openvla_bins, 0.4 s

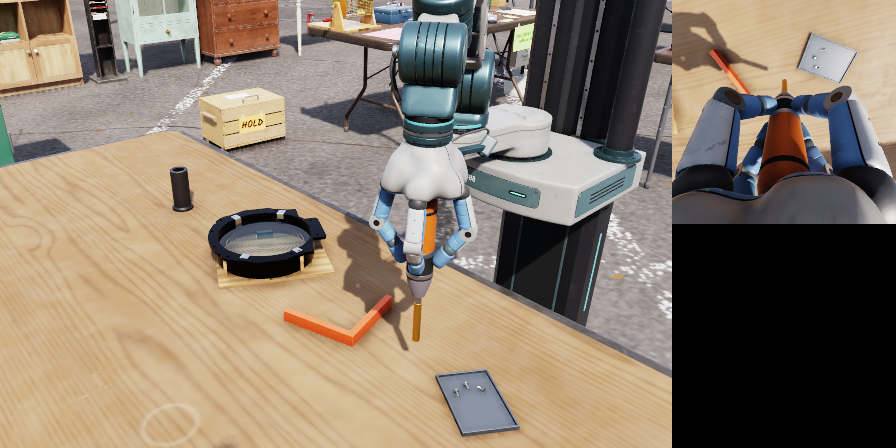R 111 39 808, 1 89 46, -30 44 -85, 28, tips 0 -24 156, 25 0 156, 0 23 157, -23 0 157. Base. Camera 1354, 0 -89 -45

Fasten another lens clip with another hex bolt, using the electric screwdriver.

153 165 104 127 167 149 20 128 128 128 128 128 128 128 128 128 128 128 128 128 128 128
